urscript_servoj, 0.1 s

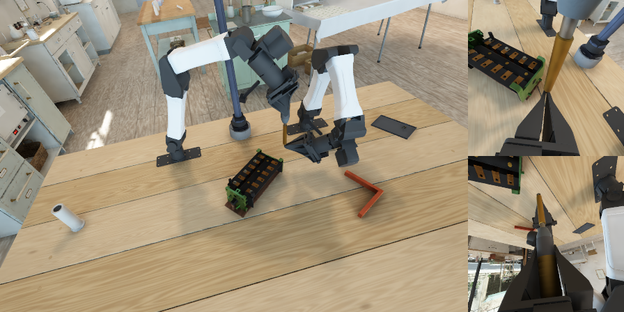R joints 66 18 59 63 90 0, 247 109 255, 27 59 -76, -91 41 -1, 30. L joints 6 17 118 74 39 52, 255 124 103, -39 -74 -55, -87 49 -4, 4. Camera 820 -148 682, -70 9 -70, 23 97 -11
servoj([1.1448, 0.3126, 1.0283, 1.0998, 1.5757, -0.0027]) # right
rq_move(155) # right
servoj([0.1080, 0.2990, 2.0659, 1.2852, 0.6800, 0.9005]) # left
rq_move(243) # left

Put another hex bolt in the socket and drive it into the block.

rq_move(170) # right
servoj([0.1080, 0.2991, 2.0658, 1.2851, 0.6812, 0.9005]) # left
rq_move(247) # left
